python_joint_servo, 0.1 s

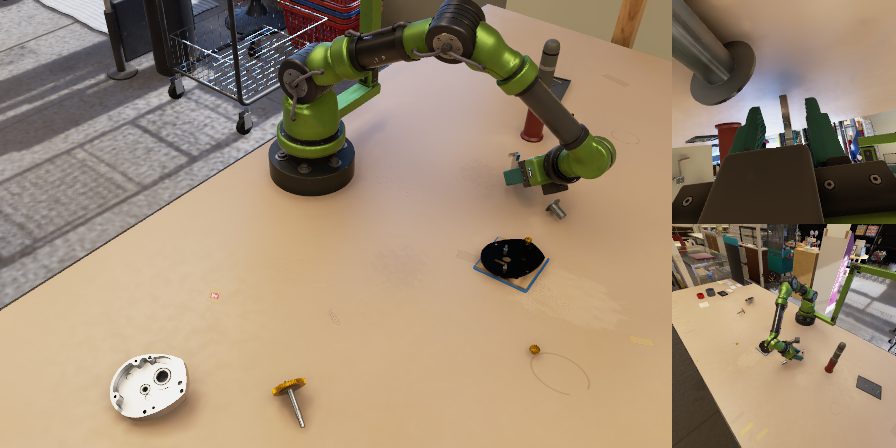R joints -4 55 19 82 -10 95 12, 343 219 30, -64 35 -68, -48 -88 1, 42. Camera 749 -820 841, -48 57 -66, 77 64 0
arm.servo_j([-0.074, 0.961, 0.329, 1.424, -0.174, 1.649, 0.202])
arm.gripper.move(0.042)

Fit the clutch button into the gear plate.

arm.servo_j([-0.082, 0.962, 0.329, 1.457, -0.149, 1.602, 0.217])
arm.gripper.move(0.021)
